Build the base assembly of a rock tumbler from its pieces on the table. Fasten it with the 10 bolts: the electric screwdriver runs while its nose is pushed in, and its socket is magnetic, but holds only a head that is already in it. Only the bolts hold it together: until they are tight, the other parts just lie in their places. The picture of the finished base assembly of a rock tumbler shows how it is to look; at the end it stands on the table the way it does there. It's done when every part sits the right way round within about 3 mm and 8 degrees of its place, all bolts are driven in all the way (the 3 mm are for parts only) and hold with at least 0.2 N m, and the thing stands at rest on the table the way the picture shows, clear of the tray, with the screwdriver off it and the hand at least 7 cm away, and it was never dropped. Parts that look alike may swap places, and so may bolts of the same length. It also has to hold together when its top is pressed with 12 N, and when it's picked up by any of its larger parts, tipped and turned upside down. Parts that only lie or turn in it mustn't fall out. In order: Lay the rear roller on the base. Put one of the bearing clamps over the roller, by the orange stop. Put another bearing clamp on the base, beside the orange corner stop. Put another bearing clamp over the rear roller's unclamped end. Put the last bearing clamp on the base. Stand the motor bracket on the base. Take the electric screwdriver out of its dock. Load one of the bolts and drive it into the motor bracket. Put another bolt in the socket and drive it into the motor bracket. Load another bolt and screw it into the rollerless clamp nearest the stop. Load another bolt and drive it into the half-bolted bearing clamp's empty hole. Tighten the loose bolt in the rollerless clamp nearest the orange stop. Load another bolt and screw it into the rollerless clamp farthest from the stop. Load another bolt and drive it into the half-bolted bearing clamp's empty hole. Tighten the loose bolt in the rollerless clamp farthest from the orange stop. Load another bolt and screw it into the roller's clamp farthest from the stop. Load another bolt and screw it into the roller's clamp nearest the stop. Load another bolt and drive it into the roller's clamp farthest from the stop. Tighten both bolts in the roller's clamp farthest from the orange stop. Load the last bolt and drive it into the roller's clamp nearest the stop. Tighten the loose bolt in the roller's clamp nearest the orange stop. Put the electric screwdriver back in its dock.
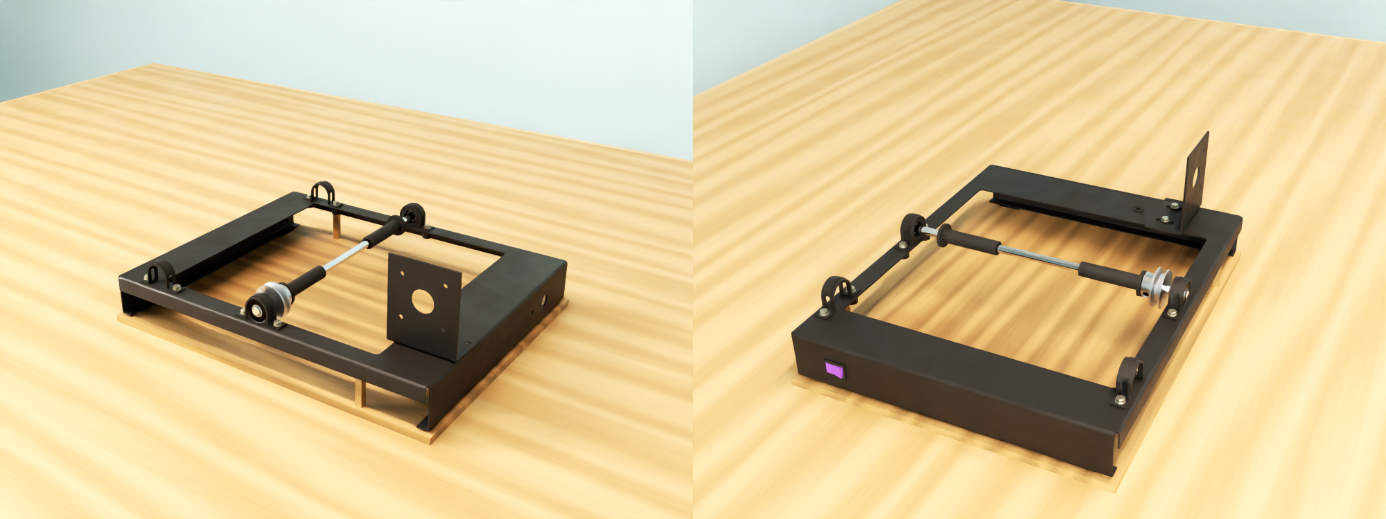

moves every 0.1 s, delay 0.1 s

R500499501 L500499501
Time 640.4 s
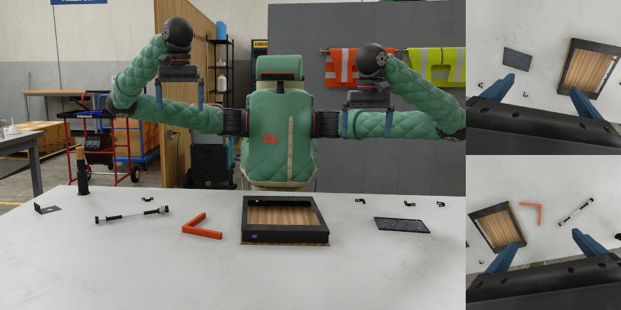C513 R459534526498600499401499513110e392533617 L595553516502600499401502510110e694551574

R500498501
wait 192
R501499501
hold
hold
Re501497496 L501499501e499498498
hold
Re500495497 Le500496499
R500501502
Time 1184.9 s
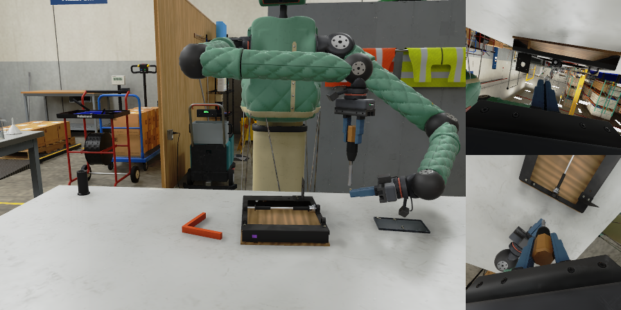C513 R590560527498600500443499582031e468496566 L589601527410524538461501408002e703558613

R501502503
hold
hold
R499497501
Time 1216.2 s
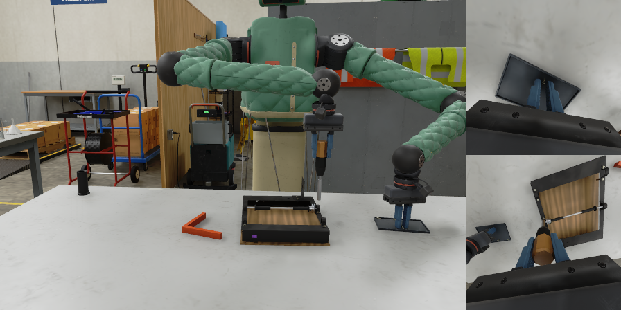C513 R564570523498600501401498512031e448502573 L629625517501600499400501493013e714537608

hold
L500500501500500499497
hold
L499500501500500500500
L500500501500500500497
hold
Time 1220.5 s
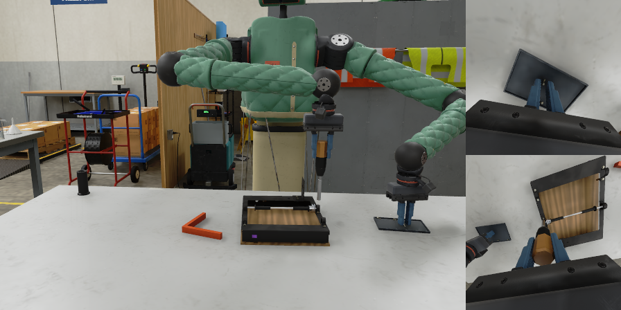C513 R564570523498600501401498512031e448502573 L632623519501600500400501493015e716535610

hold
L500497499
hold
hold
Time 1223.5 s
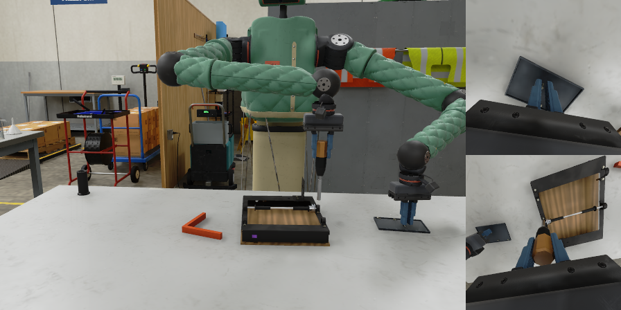C513 R564570523498600501401498512031e448502573 L632623517501600499400501495010e716536609

L498503500
L499503501
L499503502
L499502501
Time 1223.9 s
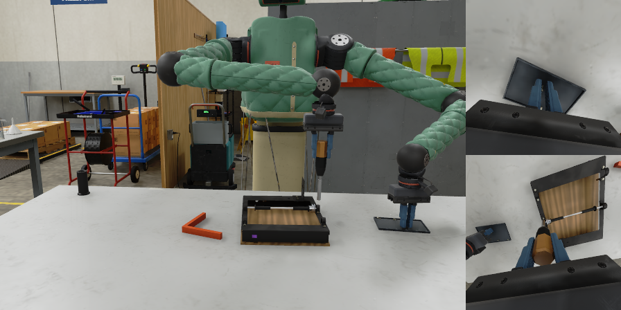C513 R564570523498600501401498512031e448502573 L632625517501600499400501496010e715537609

L499501501
L499498501
hold
hold
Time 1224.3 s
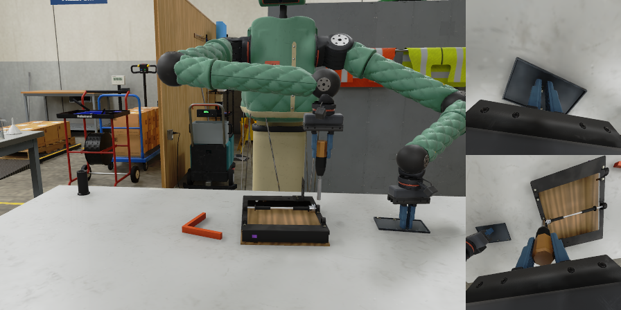C513 R564570523498600501401498512031e448502573 L632625517501600499400501496010e715537609

hold
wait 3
L500498501500500500490
hold
hold
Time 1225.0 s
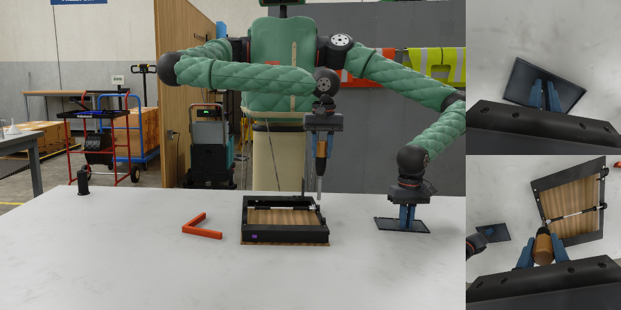C513 R564570523498600501401498512031e448502573 L632625517501600500400501496002e715537609

hold
hold
hold
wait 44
R502490502500506500500 L499492501
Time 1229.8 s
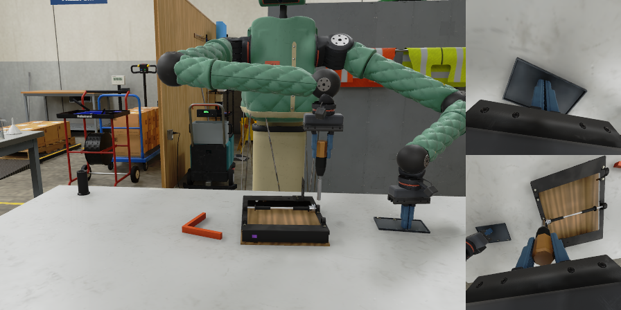C513 R564570523498600501401498512031e448502573 L632625517501600500400501496002e715537609

R507480503499514500500 L499483502
R514471504499523500500 L496475502502495505500
R521467506499530500500 L490471503505488512500
R528473507499532500500 L485470504509483518500
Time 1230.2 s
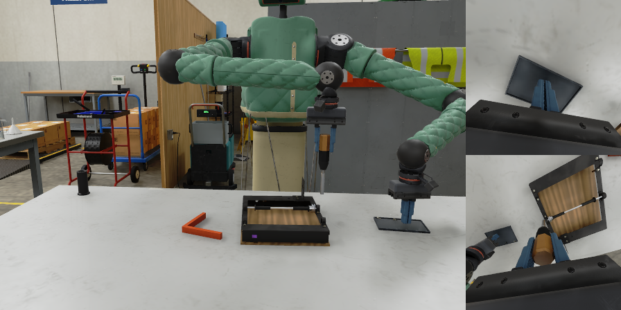C513 R569562524498600501407498537031e452498571 L631618517496600502400496491002e717534610

R533485507499531501500 L480469505513480521500
R531496506499527500500 L477472505515479522500
R527500505499523500500 L474475505517479522500
R520502505499517500500 L471481507519479521500
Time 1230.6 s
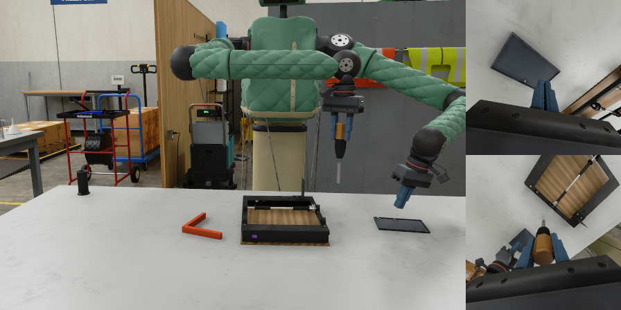C513 R583557526498600500431498572031e463498568 L623607520465593515412473460002e718536613

R514502504499512500500 L468484506521481520500e489517497
R507501503499507499500 L467488506523482520500
L465490506524483519500
R500498501500501500500 L464493507525485519500
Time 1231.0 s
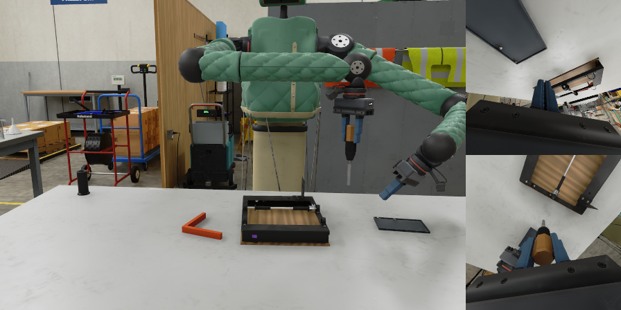C513 R588559526498600500443499582031e467499567 L610602522435571528437470428002e714543613

L464493506526487518500
L466495506526489517500
L469497505525491515500
L476500505520494512500
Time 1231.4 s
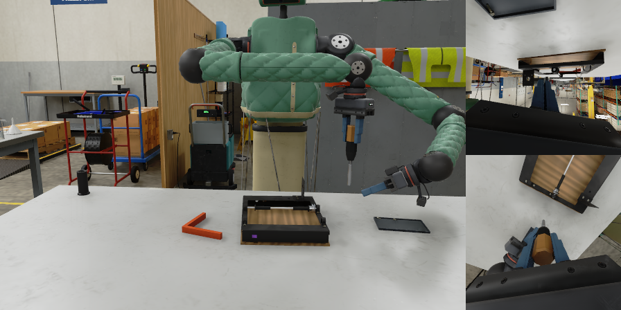C513 R589559526498600500443499582031e467499567 L596600525416540536457489411002e707555613

L482500505515496509500
L490499503508498505500
L496499502503500502500
hold
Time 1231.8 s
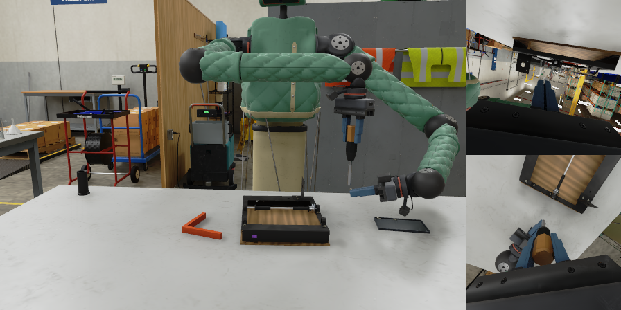C513 R589559526498600500443499582031e468499567 L589601527410524537462501408002e703560614

hold
hold
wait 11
R501500503
R503504505
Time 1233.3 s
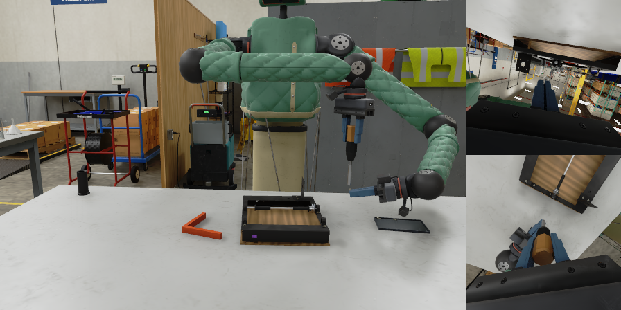C513 R589559526498600500443499582031e468499567 L589601527410524538462502408002e703560614

R503505506
R502504504
R500501502
L499498501
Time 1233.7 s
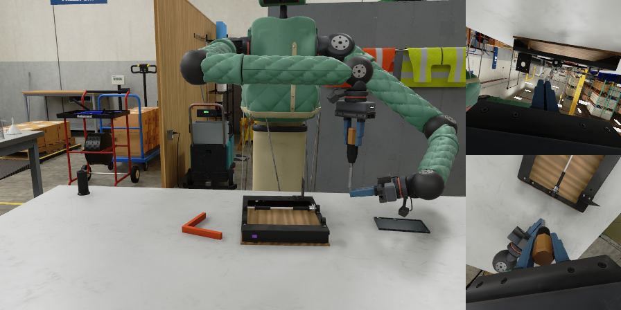C513 R590562528498600500443499582031e469501567 L589601527410524538462502408002e703560614

hold
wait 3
R499499501
hold
R500499500
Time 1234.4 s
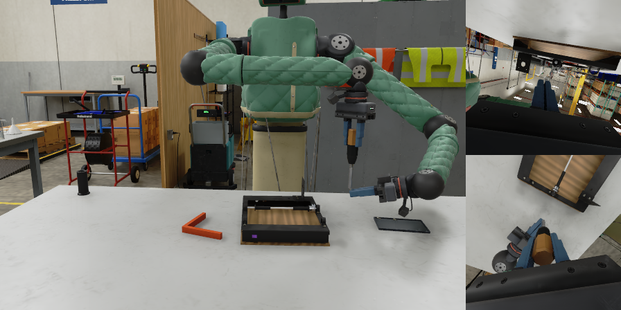C513 R590562528498600500443499582031e469501567 L589601527410524538462502408002e703560614

R501499500
R501500502
R499499504
R497499504
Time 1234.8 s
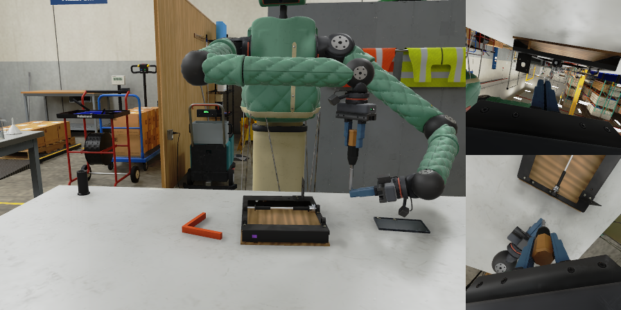C513 R590562527497600500443499582031e469501567 L589601527411524538461502408002e703560614

R496499502
hold
R498499500
R499499499
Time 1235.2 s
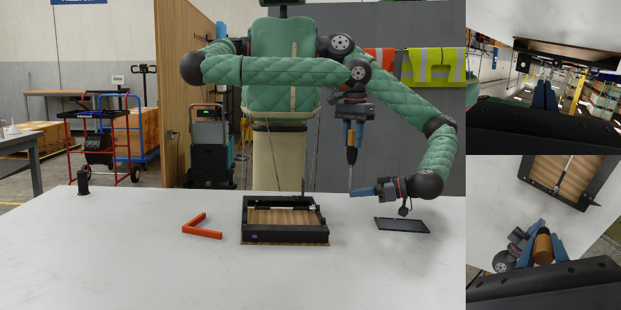C513 R590562528499600499443500582031e468501567 L589601527411524538461502408002e703560614

R500499499
R501499501
R501499502
R500499503
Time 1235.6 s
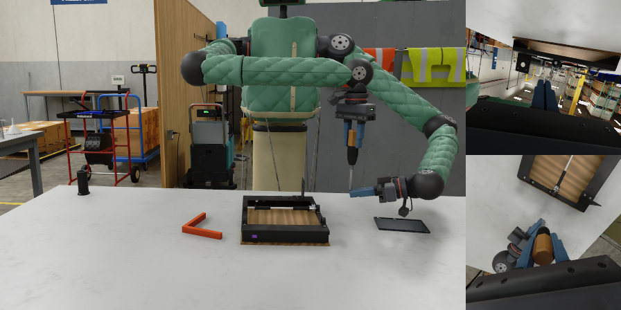C513 R590562527498600500443499582031e469501567 L589601527411524538462502408002e703560614

R498499503
hold
R497499502 L499497501
R498499501
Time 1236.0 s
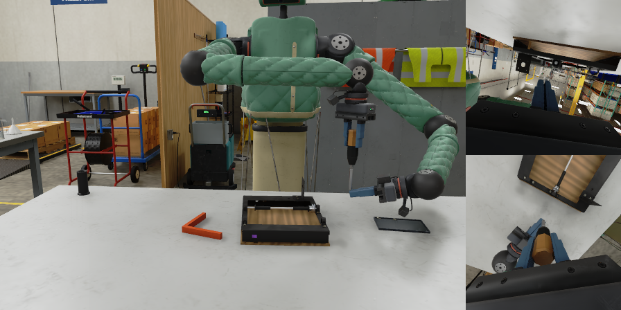C513 R590562528498600499443499582031e468501567 L589601527411524538461502408002e703560614

hold
R499499500
R500499500
R500499501
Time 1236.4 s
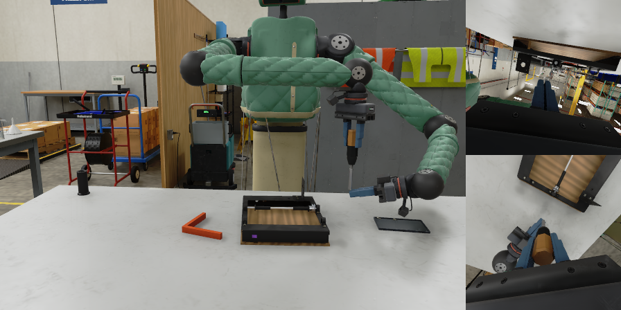C513 R590562527498600500443499582031e468501567 L589601527411524538462502408002e703560614

hold
R499498502
hold
hold
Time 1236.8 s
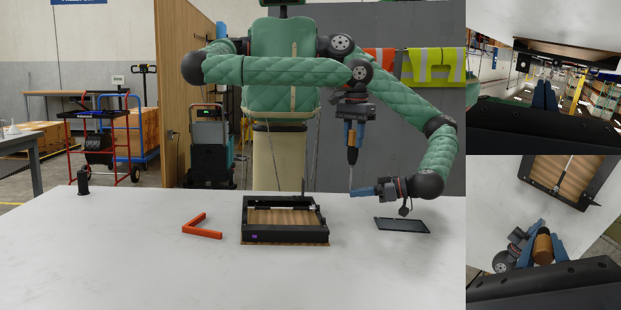C513 R590562527498600500443499582031e469501567 L589601527411524538462502408002e703560614

hold
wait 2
Re505496499
R499499502500497500500
R499498501500490500500
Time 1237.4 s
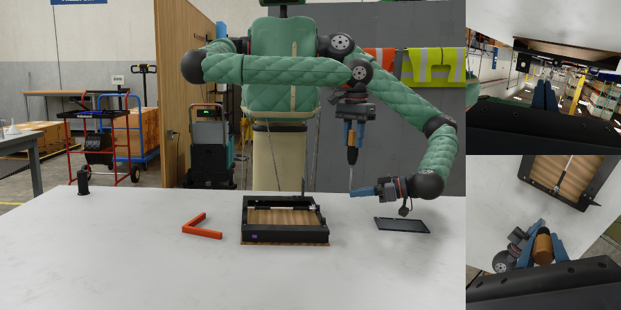C513 R590562527498600500442499582031e469499567 L589601527410524538462502408002e702559614

R499499501500481500500
R499499501500471500500
R499499501500465500500
R499498501500462500500
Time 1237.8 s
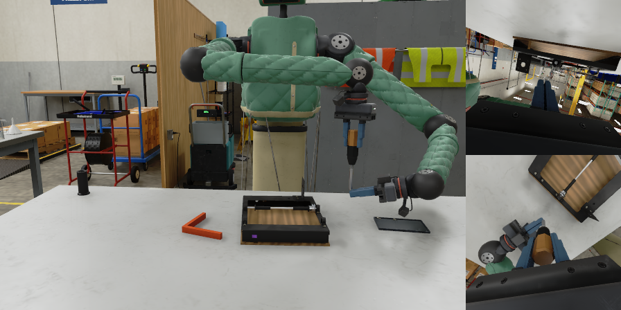C513 R590562528498600499415499553031e469498567 L589601527411524538462502408002e702559614

R500498501500462501500
R500498502500463501500
R500498502500462500500
R499498502500463500500
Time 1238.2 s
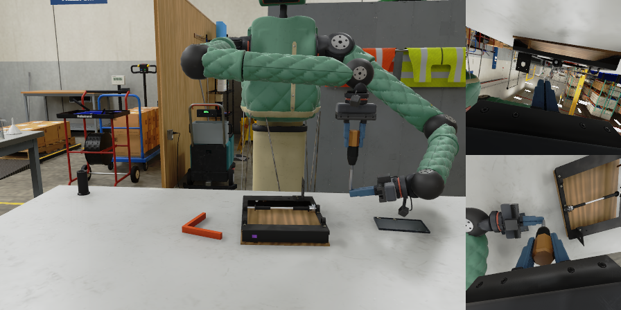C513 R590562528498600498400498501031e469496566 L589601527410524538462502408001e702559614

R499498501500462500500
R499499501501462500500
R499500501500463501500
R499500502500469501500
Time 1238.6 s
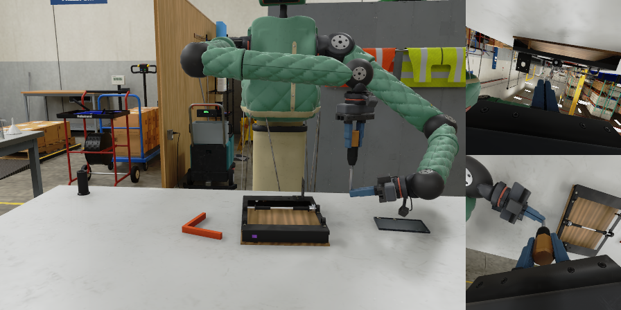C513 R589563528499600498415498447031e469494566 L589601527410524538462502408001e702559614

R499499502500483500500
R499498501500494500500
hold
hold
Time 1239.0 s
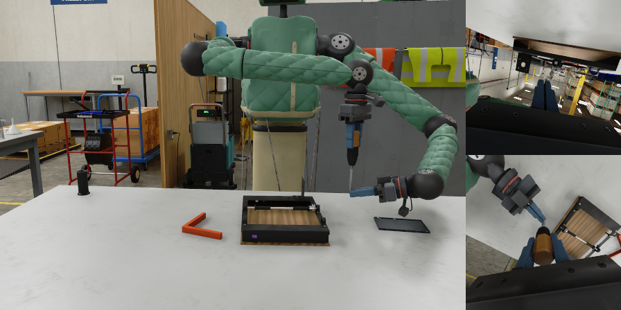C513 R589563528499600498424498435031e469494566 L589601527411524538461502408002e702559614

R499499502
L499498501500500500518
hold
hold
hold
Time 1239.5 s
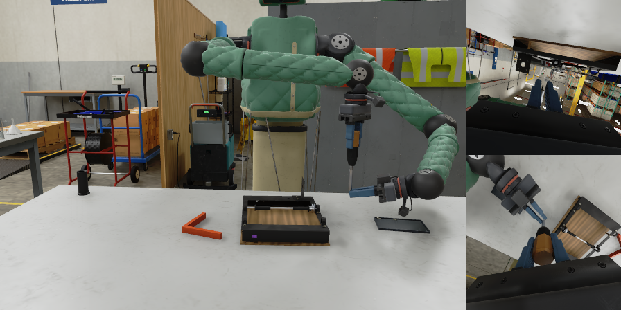C513 R589563528499600498424498435031e469494566 L589601527411524538461502408020e702559613

hold
hold
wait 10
R499495501 L503497500
R498486501 L512495497499500500500
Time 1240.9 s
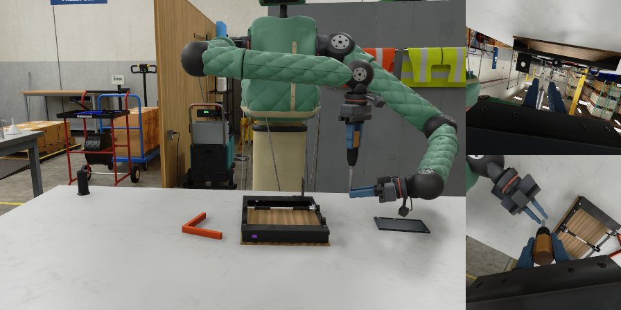C513 R589563528499600498424498435031e469494566 L590601527411524538461502408020e703559614

R493480501500502500500 L520493494495501500500
R479481501500506500500 L520492496484504501500e504494496
R464488501500510500500 L516492500473507502500
R454494501501512500500 L511495503468510502500
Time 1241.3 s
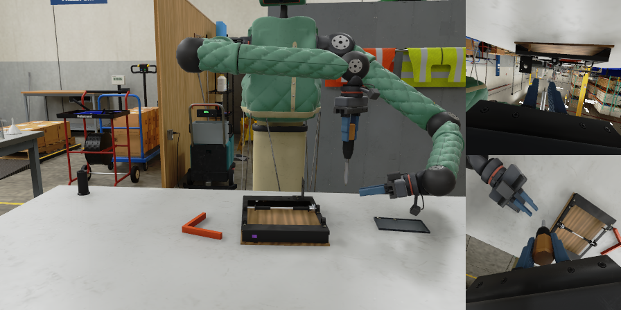C513 R581557528499600498419498441031e461491568 L598599524412530537457481412020e706556615

R450496501501513500500 L510497504466512502500
R450498500500513500500 L510500505466513502500
R451498500500513500500 L511501505466514502504e503497502
R449498500501513500500 L512502506466516501500
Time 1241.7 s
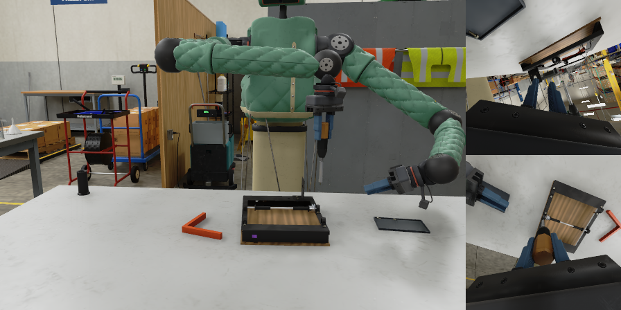C513 R560556528499600498409498458031e443491574 L602599525417544534444441441020e710555618

R449498500501513500500 L512501505466517501500
R448498500500513500500 L511501505467519501500
R449497500500513500500 L511500505469519501505
R449497500501513500500e467499519 L511500506469521500500
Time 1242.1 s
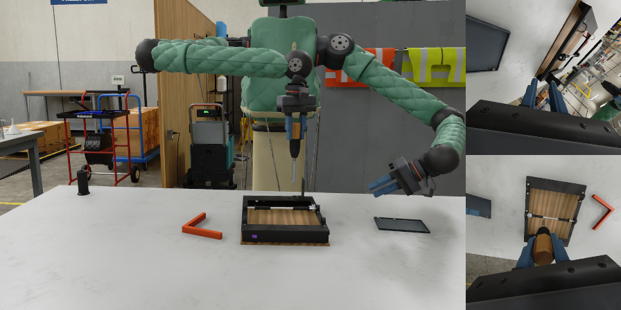C513 R539556528499600499403499476031e425491583 L607599526424558531437423491025e713553620

R452498500501513500500 L512501506469522500497
R458501500500512501500 L511501505471522500500
R463506499500511501500 L511502505472523500507
R471509500500509500500 L510502505473525499500
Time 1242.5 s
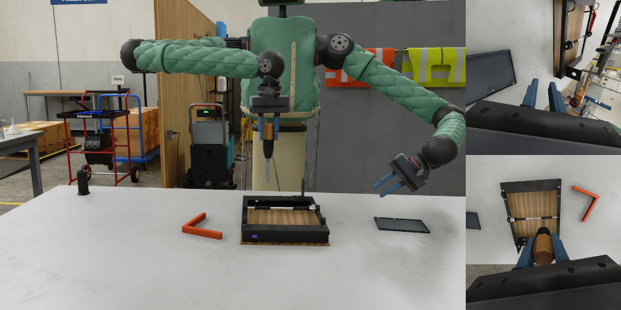C513 R521558528498600500400498494031e413490591 L612599528433570526444430545022e716550623

R476512500500508500500 L510504505473526498500e501496497
R480515500500507500500 L509505504474527498500
R482517500501507500500 L509506504475528498500
R483519500501507500500 L507507503476528498500
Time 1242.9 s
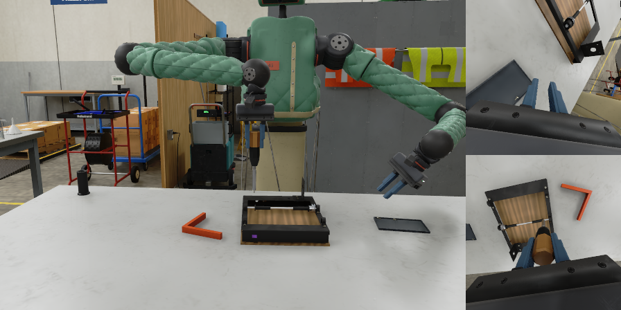C513 R512565528499600501400499505031e407494596 L616602530444580522470456585022e718548624

R485518500500506500500 L507507503477529497500
R489513501499505500500 L507508502479530497500
R492508501500503500500 L507509502480531497500
R495503502 L507510502481531496500
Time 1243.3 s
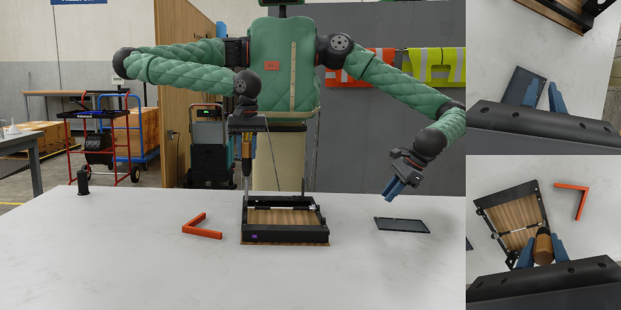C513 R508572527499600501401498512031e405497599 L618606531455588517511486598022e719547624

L507510502481532495500
R499498501 L507510502482532495500
L507510503484533495500e498497492
L506509503486533494500
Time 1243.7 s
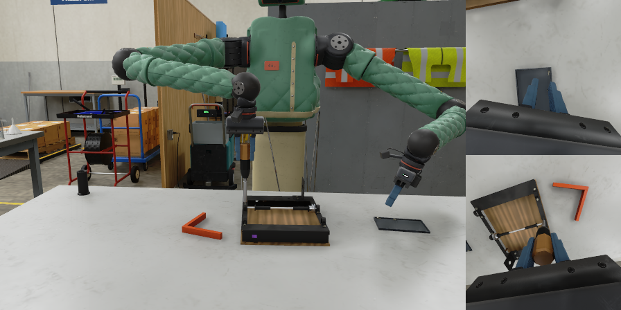C513 R507572527499600502401498512031e405498599 L622611532468594512555508583022e720545623

L506509502486534493500
L506509502488534493500
L507508503489533494500
L505506502492527495500
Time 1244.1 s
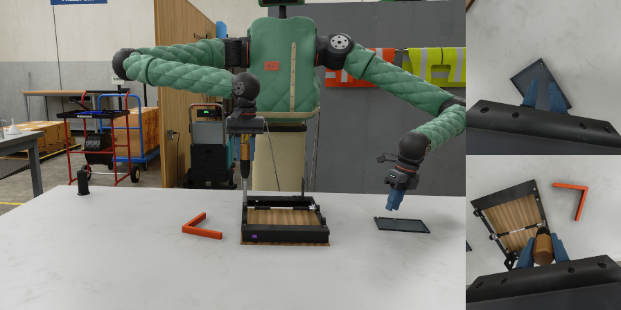C513 R507572527499600502401498512031e405498599 L626616533482598507589514544022e720543621

L504505502495521495500
L503504501496517496500
L503504502496517496500
L503503502496516496500
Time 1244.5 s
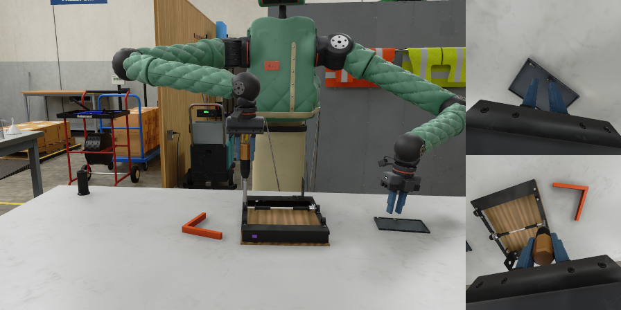C513 R507572527499600502401498512031e405498599 L628619534489599504598510516022e720542620

L503503502497516496500
L503502501497515496500
L502502501497515496500
L502503502498514496500
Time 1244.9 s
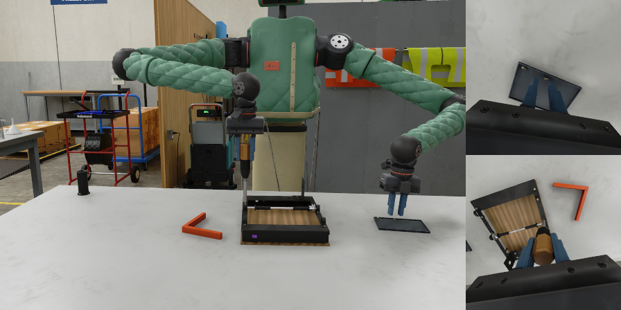C513 R507572527499600502401498512031e405498599 L629620534496600501600504492022e720541620

L502502502499512496500
L501500501499507498500
hold
hold
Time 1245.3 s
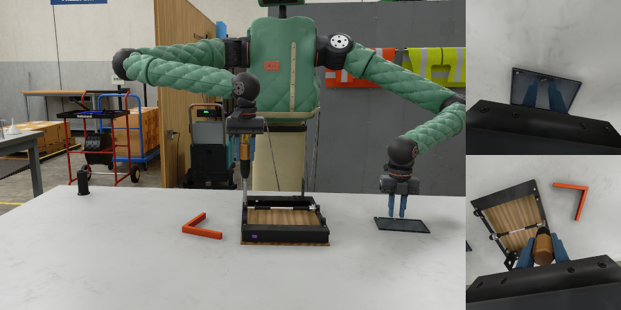C513 R507572527499600502401498512031e405498599 L630622534499600500598501481022e720541619

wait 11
R500499501e505499496
R500504501
R499509500
R499512500
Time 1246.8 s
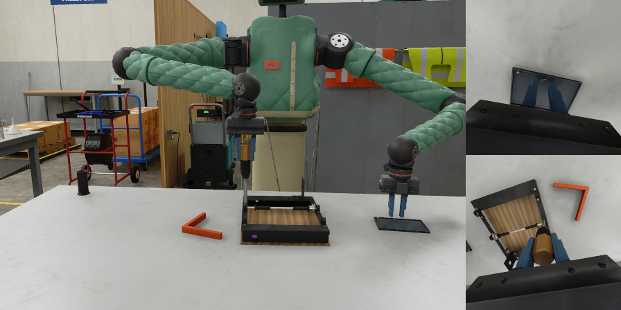C513 R507574527499600502401498512031e405498598 L630621534499600500598501481022e720540619

R499508500
R499504501
R499500501
hold
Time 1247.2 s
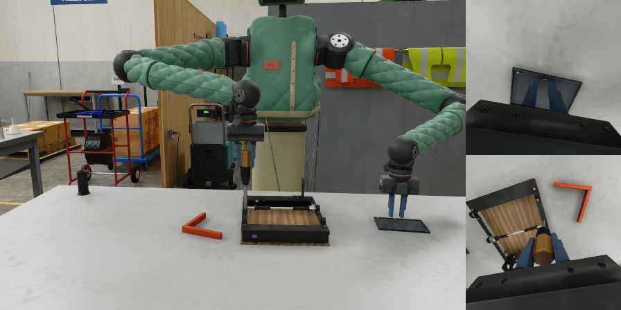C513 R507578527499600502401498512031e406499598 L630622534499600500598501481022e720540619

hold
hold
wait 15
R500500501
R500501501
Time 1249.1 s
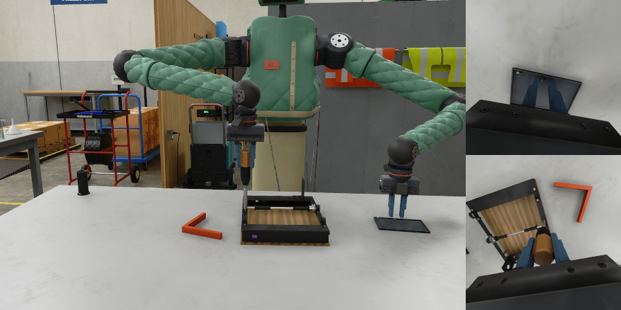C513 R507578527499600501401498512031e406500598 L630622534499600500598501481022e720540619

R500501502
hold
R499500503
R498500503500501500500
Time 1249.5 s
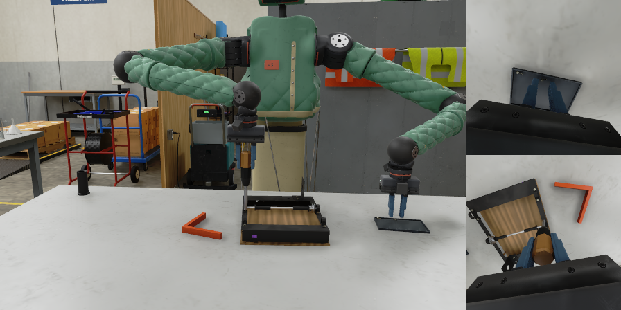C513 R508578527498600501401498512031e406500598 L630622534499600500598501481022e720540619

hold
R497500501
hold
R498499500
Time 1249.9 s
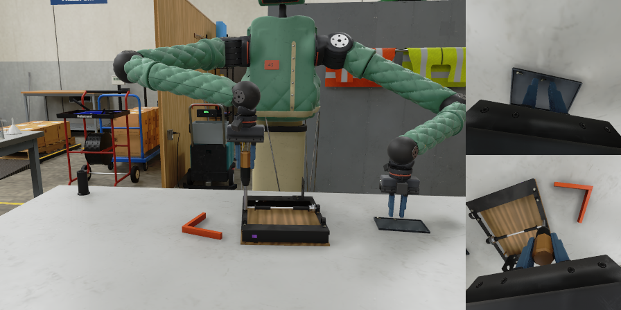C513 R507578527499600501401499513031e406500599 L630622534499600500598501481022e720540619

R499499500
R500500500
R501498501
R501498502
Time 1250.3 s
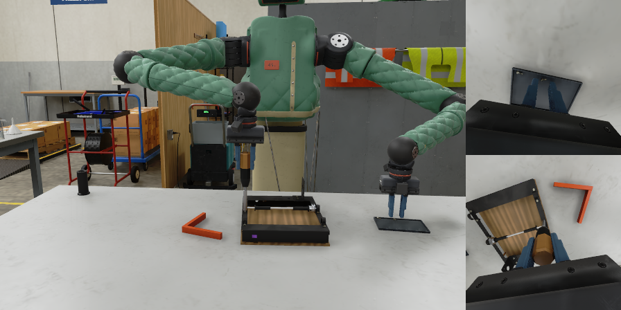C513 R507579527498600501401498513031e406500598 L630622534499600500598501481022e720540619

R500498503
R499499503
R499500503
R498500502
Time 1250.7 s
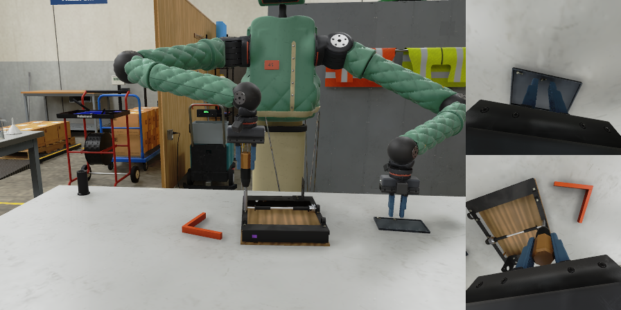C513 R508579527498600501401498513031e406500598 L630621534499600500598501481022e720540619

R497500502
R497500501
R498500500
hold
